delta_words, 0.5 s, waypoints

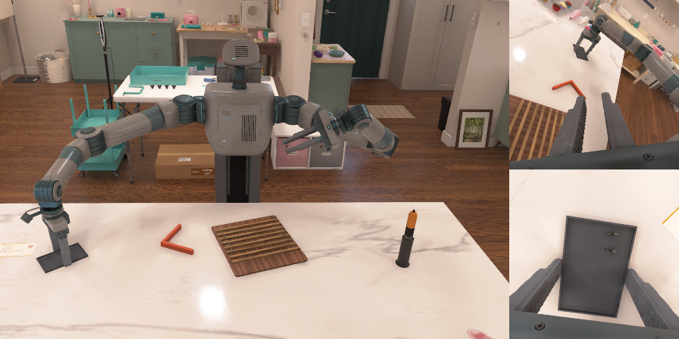R -649 1002 1279, 1 100 1, -64 0 77, 96. L 129 627 1419, -91 42 -3, -33 -65 69, 24. Base. Camera 1775, 1 45 89, 100 -3 0

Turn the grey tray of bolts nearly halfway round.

R right 1 tipaway 0 open 22 L right 0 tipaway 0 B500500500
